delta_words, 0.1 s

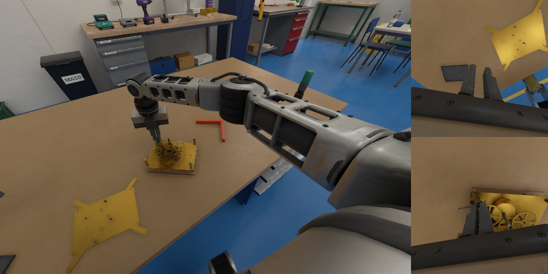R -186 415 416, -1 100 0, 97 1 23, 4. L -434 298 137, 0 100 0, 97 0 -25, 15. Base. Head -25 45. Camera 492, 0 71 71, 100 0 0

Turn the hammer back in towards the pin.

R up 1 away 1 tipaway 0 close 4 B500500500 E501500
